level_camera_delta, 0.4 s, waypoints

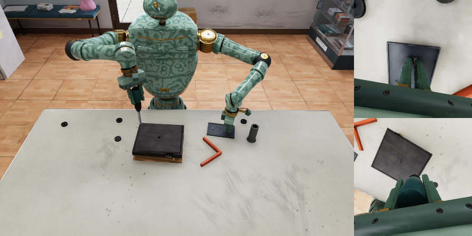R -174 692 870, 15 97 -20, -79 0 -61, 37. L 275 976 963, 0 100 0, -31 0 -95, 8. Base. Camera 991, 0 68 74, 100 0 0

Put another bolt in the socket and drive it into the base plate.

R500498500500498500463 L500500499500500500493 B500500500
